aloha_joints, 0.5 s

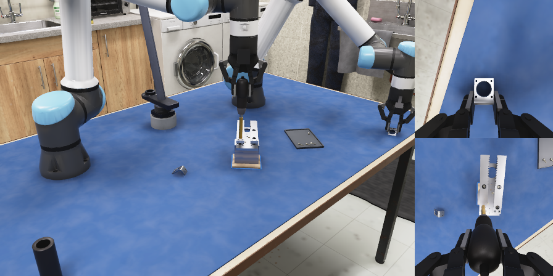R joints 34 6 97 103 90 -101, 423 -13 254, 0 0 -100, 71 71 0, 35. L joints -28 27 106 134 90 84, 635 571 28, 0 0 -100, -93 -37 0, 25. Camera 1120 -760 592, -68 59 -44, 66 75 -1
[-0.484, 0.480, 1.857, 2.336, 1.573, 1.466, 0.29, 0.594, 0.112, 1.693, 1.805, 1.569, -1.763, 0.40]

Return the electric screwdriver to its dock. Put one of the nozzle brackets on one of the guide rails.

[-0.484, 0.479, 1.857, 2.335, 1.573, 1.466, 0.00, 0.597, 0.111, 1.602, 1.717, 1.570, -1.760, 0.29]
